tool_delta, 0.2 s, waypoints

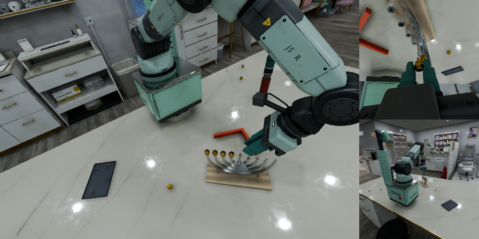R 142 395 276, -47 85 22, -41 0 -91, 17. Camera 1330, -10 68 72, 99 15 0

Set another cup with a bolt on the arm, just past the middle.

R521493494490500484497
